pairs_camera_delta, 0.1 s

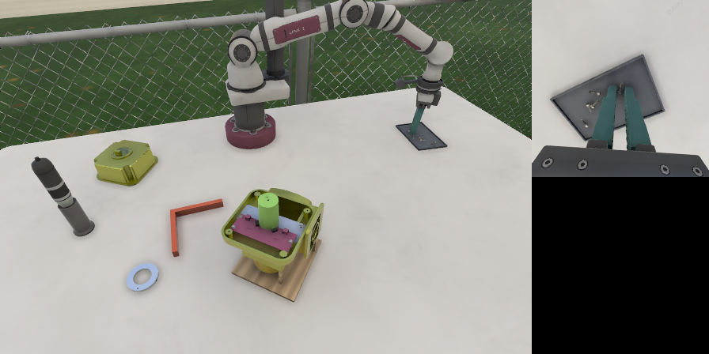R 492 -160 992, 3 75 66, 37 -63 69, 11. Camera 561, -4 -76 -65

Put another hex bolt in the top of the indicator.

position x=+0 y=+0 z=+0 rotation rx=+0.0 ry=+0.1 rz=+0.1 grip=-11
